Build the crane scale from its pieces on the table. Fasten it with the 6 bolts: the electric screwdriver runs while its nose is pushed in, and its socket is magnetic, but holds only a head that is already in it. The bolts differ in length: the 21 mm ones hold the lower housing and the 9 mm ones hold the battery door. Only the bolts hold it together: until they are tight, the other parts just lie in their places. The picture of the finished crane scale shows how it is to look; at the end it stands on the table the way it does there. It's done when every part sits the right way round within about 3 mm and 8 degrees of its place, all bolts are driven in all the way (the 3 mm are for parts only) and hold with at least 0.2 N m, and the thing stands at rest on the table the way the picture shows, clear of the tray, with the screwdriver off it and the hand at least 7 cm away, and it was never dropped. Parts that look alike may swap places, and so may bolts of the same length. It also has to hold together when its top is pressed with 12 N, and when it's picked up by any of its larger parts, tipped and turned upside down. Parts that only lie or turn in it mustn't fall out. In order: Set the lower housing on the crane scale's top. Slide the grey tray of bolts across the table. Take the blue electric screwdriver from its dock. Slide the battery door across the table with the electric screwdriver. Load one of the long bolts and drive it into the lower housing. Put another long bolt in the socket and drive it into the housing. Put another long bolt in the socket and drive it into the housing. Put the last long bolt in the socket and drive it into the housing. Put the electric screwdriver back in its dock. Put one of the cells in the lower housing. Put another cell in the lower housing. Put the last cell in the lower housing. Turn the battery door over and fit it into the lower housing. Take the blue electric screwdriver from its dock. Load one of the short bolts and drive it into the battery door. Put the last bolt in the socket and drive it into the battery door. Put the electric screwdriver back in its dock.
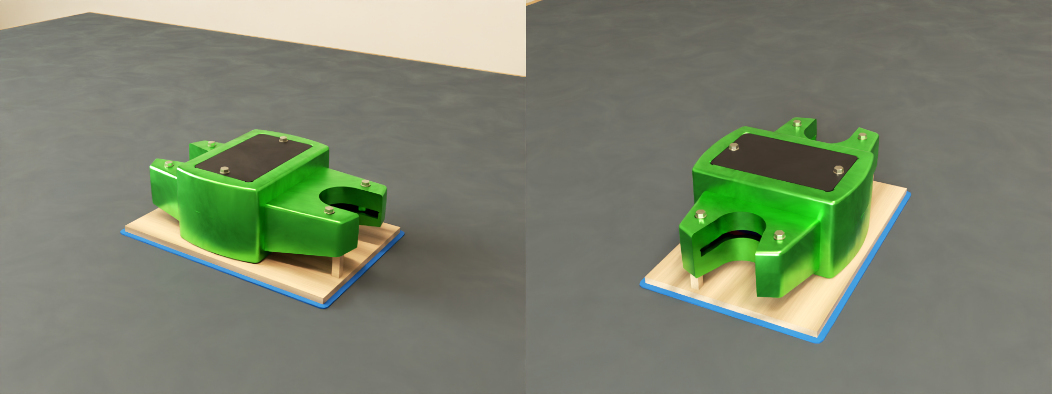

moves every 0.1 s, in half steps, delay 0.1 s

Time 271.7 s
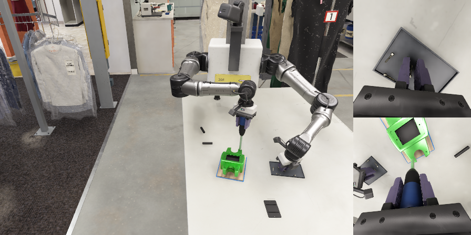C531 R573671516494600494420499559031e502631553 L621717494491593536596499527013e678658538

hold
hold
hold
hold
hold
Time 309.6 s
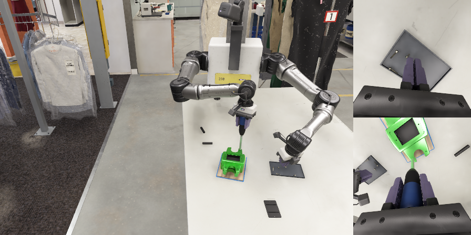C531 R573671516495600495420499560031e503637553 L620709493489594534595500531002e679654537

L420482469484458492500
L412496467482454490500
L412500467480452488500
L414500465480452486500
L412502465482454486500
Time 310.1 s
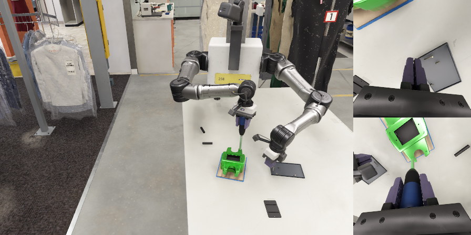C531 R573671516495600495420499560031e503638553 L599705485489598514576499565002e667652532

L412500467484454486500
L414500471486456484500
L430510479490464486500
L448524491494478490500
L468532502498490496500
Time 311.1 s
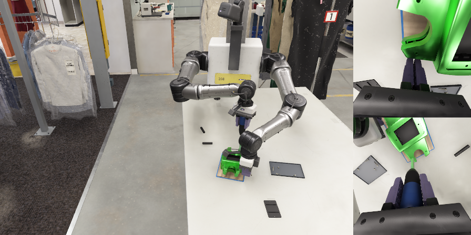C531 R573671516495600495420499560031e503637553 L573712478500600499545500589002e636653529

hold
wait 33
L498502504
L494500506
L492500506
L492500506
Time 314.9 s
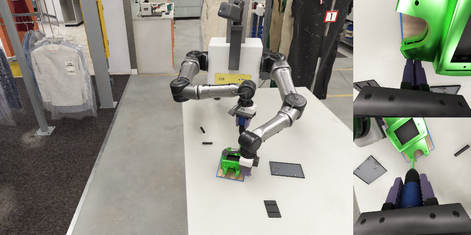C531 R573671516495600495420499560031e503637553 L573712479500600499545500589002e636653529

L492502504
L494502504
L496500504
hold
L498500502
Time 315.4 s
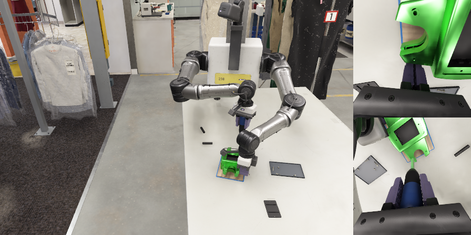C531 R573671516495600495420499560031e503637553 L571712479500600499545500589002e635653529

L496500502
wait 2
L498500502
hold
L496502504
hold
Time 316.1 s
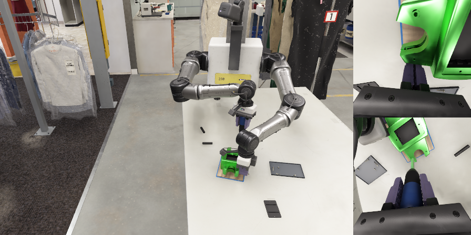C531 R573671516495600495420499560031e503637553 L571712479500600499545500589002e634653529

hold
L498500502
hold
L496500504
R500500502500500500500 L500500502
hold
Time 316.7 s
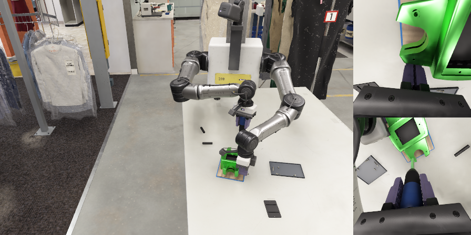C531 R573671516495600495420499560031e503637553 L570712480501600499545500589002e634653529

hold
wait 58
R500504502
R500506502
R498508502
hold
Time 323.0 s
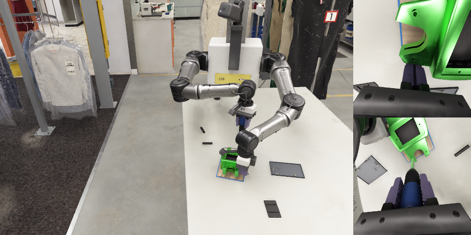C531 R573671516495600495420499560031e503637553 L570712480500600499545500589002e634653529

hold
R500506502
hold
hold
hold
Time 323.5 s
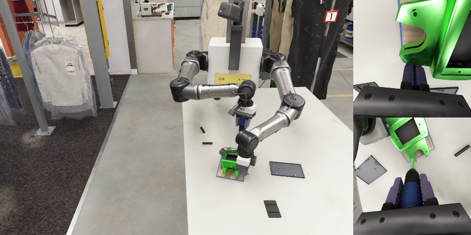C531 R573671516495600495420499560031e503638553 L570712480500600499545500589002e634653529

hold
Re506528502
R500508502
R500508502
hold
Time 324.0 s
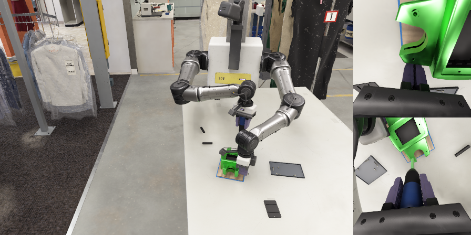C531 R573672516495600495420499560031e503641554 L570712480500600499545500589002e634653529

hold
R498508502
hold
hold
R500506502
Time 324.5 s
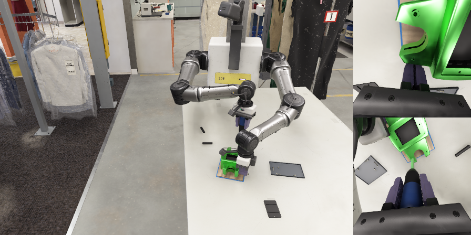C531 R573672516496600495420500560031e503641554 L570712480500600499545500589002e634653529

hold
hold
R500508502
hold
hold
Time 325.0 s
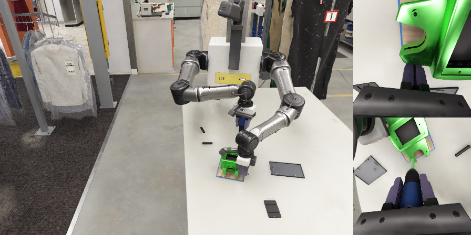C531 R573672516495600495420499560031e503641554 L570712480500600499545500589002e634653529

hold
hold
hold
R498508502
hold
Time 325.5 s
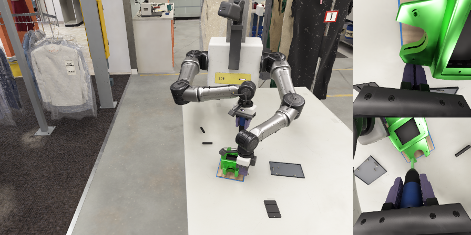C531 R573672516495600495420499560031e503641554 L570712480500600499545500589002e634653529

hold
hold
hold
R500508502
hold
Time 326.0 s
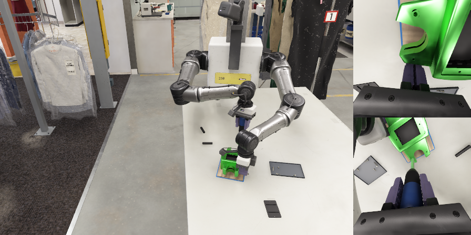C531 R573672516496600495420500560031e503641554 L570712480500600499545500589002e634653529

hold
hold
hold
hold
R500508502
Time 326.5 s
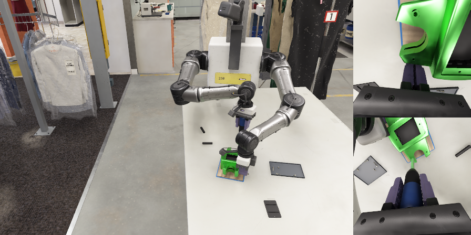C531 R573673516495600495420499560031e503642554 L570712480500600499545500589002e634653529

hold
hold
hold
hold
R498508502
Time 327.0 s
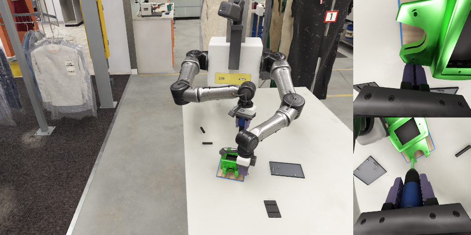C531 R573673516495600495420499560031e503642554 L570712480500600499545500589002e634653529

hold
hold
hold
hold
R500508502
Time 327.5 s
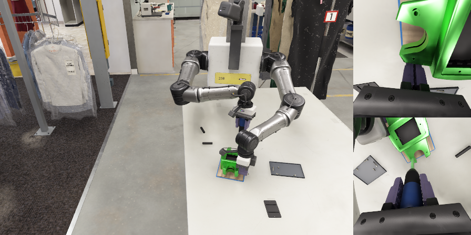C531 R573673516496600495419500559031e503642554 L570712480500600499545500589002e634653529

hold
hold
hold
hold
hold
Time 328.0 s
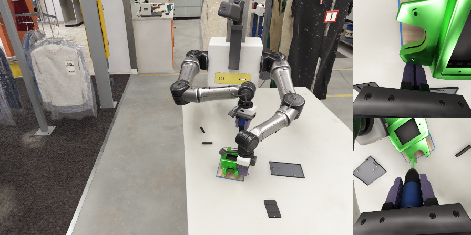C531 R573673516495600495420499560031e503642554 L570712480500600499545500589002e634653529

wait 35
R498504502 L510500496
R498498502e496488498 L528496488
R498494502e494478498 L550490485502500504500
R500490502e498474498 L568488489504500510500
R500484502 L582486491508500514500
R500474502 L586488493510500516500
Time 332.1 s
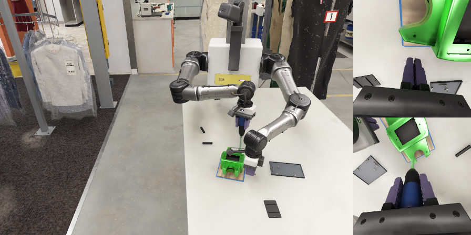C531 R573672516496600494420500560031e502639553 L579710477497600500545501589002e643653528

R500472500e500472498 L584486493510500516500
R500470498e498456498 L582484493508500516500
R498470498 L574488495508500516500
R498470500e498470500 L560488495506500512500
R500482500 L540496496504500508500
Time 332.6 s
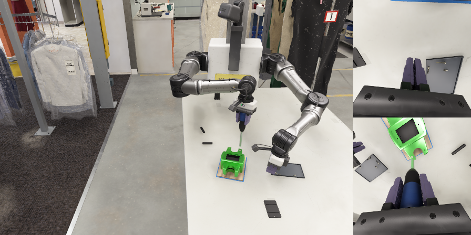C531 R573665516495600495420499560031e502631553 L601706475483598508545500589002e664653531

R500490500 L516496498
hold
hold
hold
hold
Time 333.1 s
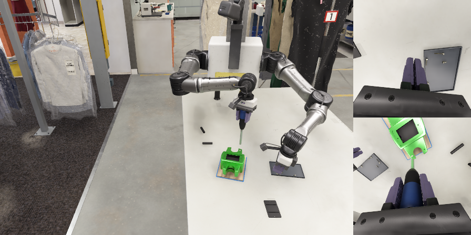C531 R573663517495600495420499560031e502629553 L606706475479597510545500589002e668652533

hold
L500500500
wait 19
L502494502500502498500
L504474510498512496500
L508458520494526492500
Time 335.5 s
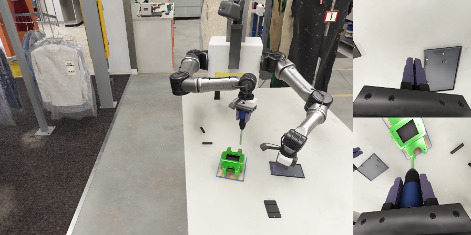C531 R573663516495600495420499560031e502629553 L606705475480597510546500589002e668652533

L512466536490544486500
L515484548486558482500
L517492554482566482500
R500490500 L519492552480566484500
R500466498 L521494550478564486500
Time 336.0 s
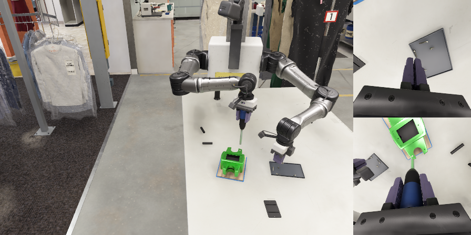C531 R573663516495600495420499560031e502629553 L610698485495600505578501563002e675647534

R504442500500496500500e506450500 L521494548476564488500
R518434504500482500500e514434500 L521496548472564492500
R532442510500468500500 L519498548470562496500
R546466516500456500500 L521502550468560498500
R552486519500448500500 L521502548466560502500
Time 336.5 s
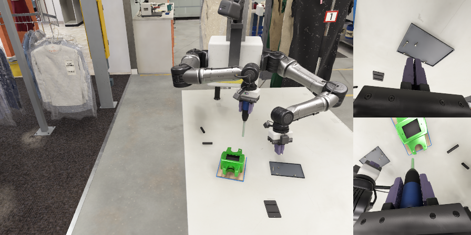C531 R576651517496600495413499550031e505618553 L615697498501598480600501509002e688643540

R556496521500444500500 L521502548466562506500
R556498519500444500500 L520500546468560510500
R554500519500444500500 L518500542468560514500
R554498519500444500500 L516502542470562518500
R556498519500444500500 L514502542472562520500
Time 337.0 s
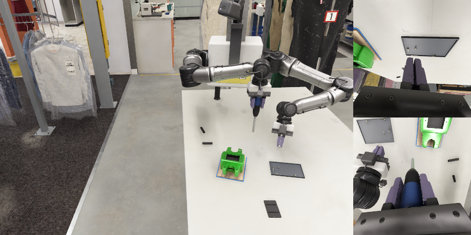C531 R590649522499600493400499502031e516618551 L620697510478587457589500455002e707644555

R556498517500444500500e546494498 L514500542476560524500
R554498517500444500500 L512500542480562526500e551478567
R550498517500448500500 L510500538482558528500
R540498512500460500500 L506498526488542522500
R528498512498472500500 L504500518492530516500e510482516
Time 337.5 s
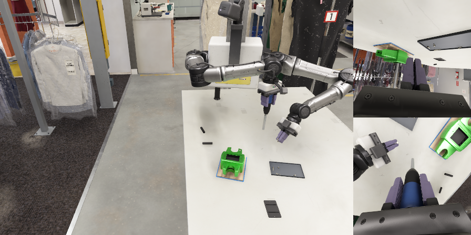C531 R605649526502600494412499453031e527618551 L623698521438569464551500414002e721640573

R520498508498478500500 L502500516496526514500
R520498506500478500500 L502500514496524514500
R522502506502480500500 L504502516494524512500
R526502508500480500500 L504500518494526512500
R528504508500480500500 L502500520498528514500
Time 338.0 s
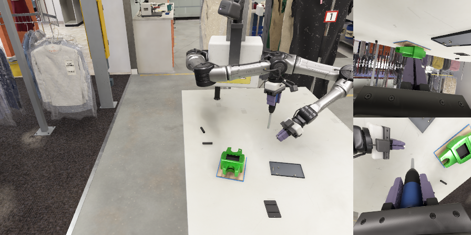C531 R611649528503600494424499435031e532618551 L624698526422558478528501404002e724637577

R528504506500480500500 L500498520498528516500e504528516
R528504506500480500500 L502496520496528518500
R530512504500484500500 L502498516498520514500
R534524504
R526520502
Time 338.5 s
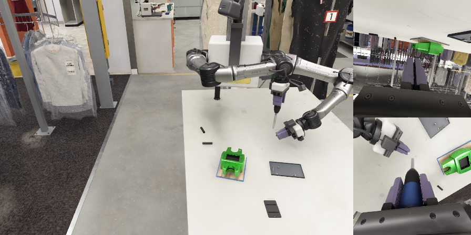C531 R619651530504600495437499422031e539619551 L625698531412547496505501400002e724643580

R512508502498500500500
hold
hold
hold
hold
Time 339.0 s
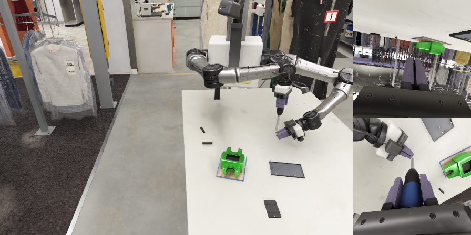C531 R622654531504600494438498422031e542620552 L625697531411546496505501400002e724643580

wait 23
R500500500
R502504498
R504508498
R506508498
R506508498
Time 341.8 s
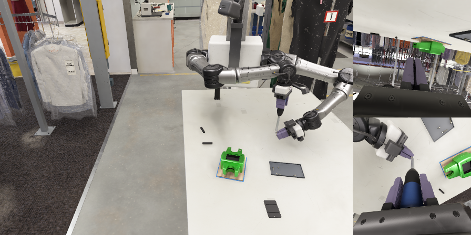C531 R623655530504600494438498422031e543621552 L625697531411546496505501400002e724643580

R504508498
R502508500
R500508500
R500498500
hold
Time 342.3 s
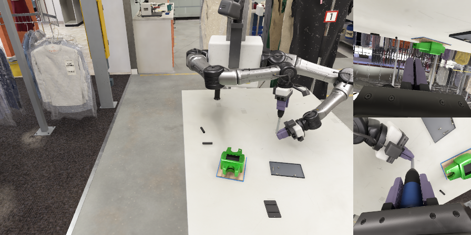C531 R623657530504600494438498422031e543622552 L625698531412547496505501400002e724643580

hold
hold
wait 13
R500500500
R500500498500508500500
R498502498500522500500
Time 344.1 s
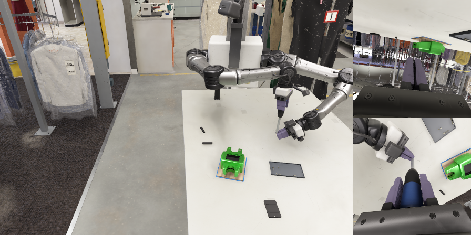C531 R623657530504600495438498422031e543622552 L625698531411546496505501400002e724643580

R502502498500534502500
R502500498500538502500
R500500500498538500500
R496500500498538498500
R498500498500538500500
